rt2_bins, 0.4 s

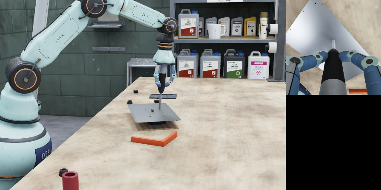R 445 332 919, -9 -1 -100, 58 -82 -4, 23, tips 0 -19 146, 16 10 146, -18 11 146. Base. Camera 685 -1395 1244, -18 96 -21, 98 18 -1

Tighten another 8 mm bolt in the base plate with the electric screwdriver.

0 126 131 123 122 125 128 239 128 128 128 128 128 128 128 128 128 128 128 128
